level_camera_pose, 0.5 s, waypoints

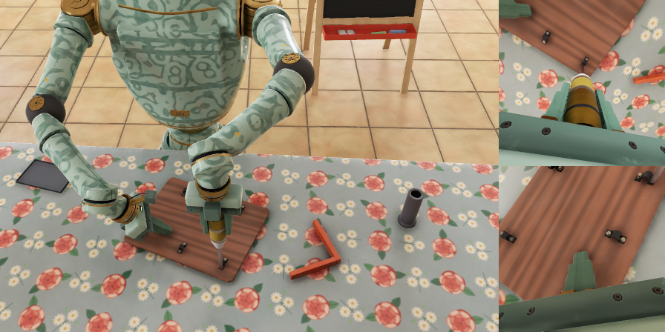R -223 987 755, 60 79 16, 27 0 -96, 0. L -79 843 650, 0 100 -1, 100 0 -8, 37. Base. Camera 1012, -1 71 71, 100 1 0
R444747439560579516527500404000 L480711413500600499600500492037 B500500500

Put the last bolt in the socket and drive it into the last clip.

R444748439559579516527500404000 L480711412500600500600500492027
